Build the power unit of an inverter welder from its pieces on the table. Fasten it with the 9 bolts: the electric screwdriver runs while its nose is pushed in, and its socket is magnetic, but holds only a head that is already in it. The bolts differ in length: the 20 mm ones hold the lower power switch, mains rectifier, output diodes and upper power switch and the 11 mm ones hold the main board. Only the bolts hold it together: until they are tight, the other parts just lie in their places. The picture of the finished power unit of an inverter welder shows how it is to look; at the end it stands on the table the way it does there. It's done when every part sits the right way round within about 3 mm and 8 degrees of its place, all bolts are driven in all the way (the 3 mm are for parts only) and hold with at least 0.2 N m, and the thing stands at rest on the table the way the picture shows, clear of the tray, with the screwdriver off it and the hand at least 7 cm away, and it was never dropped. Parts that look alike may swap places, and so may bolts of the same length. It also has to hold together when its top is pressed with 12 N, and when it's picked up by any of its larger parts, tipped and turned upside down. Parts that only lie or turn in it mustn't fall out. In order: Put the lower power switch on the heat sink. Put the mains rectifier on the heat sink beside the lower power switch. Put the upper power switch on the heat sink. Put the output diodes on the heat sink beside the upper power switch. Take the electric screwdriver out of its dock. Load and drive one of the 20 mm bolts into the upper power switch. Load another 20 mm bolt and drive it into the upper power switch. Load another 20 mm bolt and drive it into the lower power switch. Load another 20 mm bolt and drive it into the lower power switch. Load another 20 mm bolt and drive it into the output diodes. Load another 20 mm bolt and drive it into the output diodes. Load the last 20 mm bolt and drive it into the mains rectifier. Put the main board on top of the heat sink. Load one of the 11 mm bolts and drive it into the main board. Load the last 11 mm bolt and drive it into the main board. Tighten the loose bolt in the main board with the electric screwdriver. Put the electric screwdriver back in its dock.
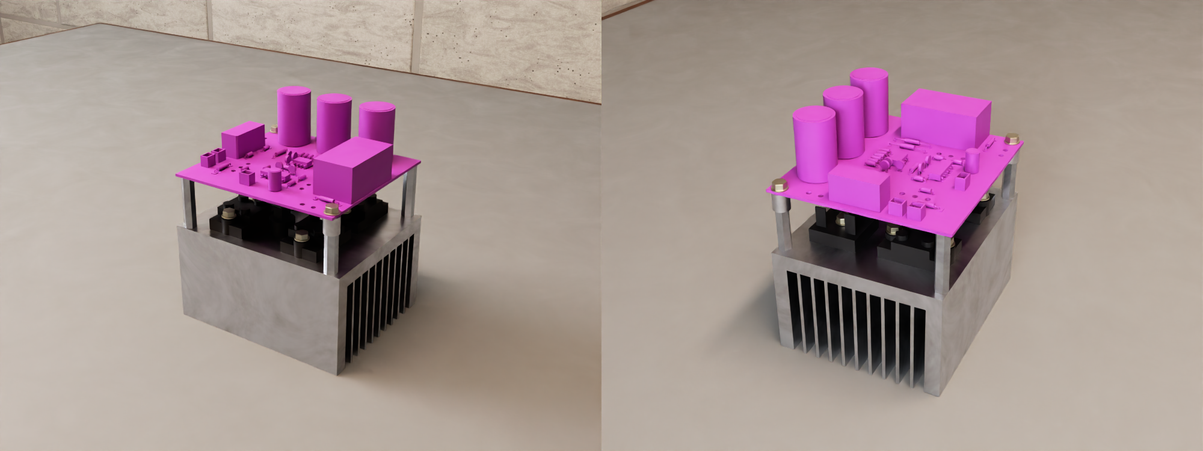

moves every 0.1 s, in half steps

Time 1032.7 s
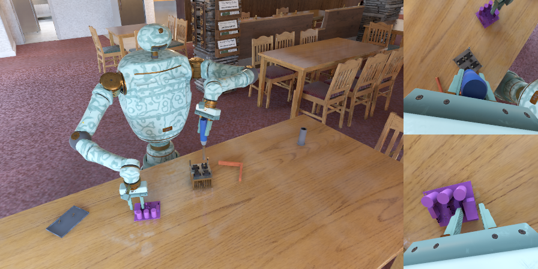C531 R425728469500600500401500487038e364661507 L499666524478594472424501564032e560620593

R500510500
R500504500
L499496502
hold
hold
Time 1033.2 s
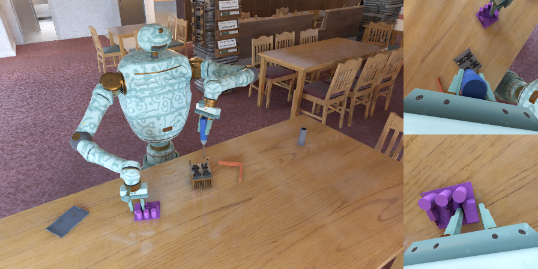C531 R425729469500600500401500487038e364662507 L499665524478594472424501564032e560619593

R499498502500500500480
hold
hold
hold
hold
R500500500500500500492
hold
hold
L500498500
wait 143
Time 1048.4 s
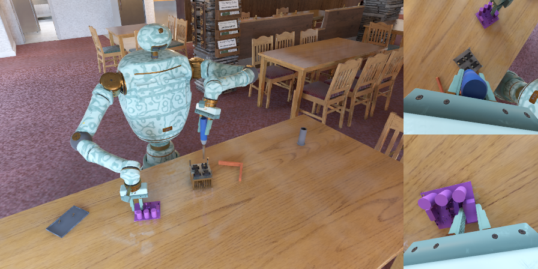C531 R425729469500600500401500487025e364662507 L499665524478593472424501564032e560619593

R499496502 L503496502
R499490502 L510492506
R499478502 L524484511
R500464500 L541476517
R503452502 L554470522
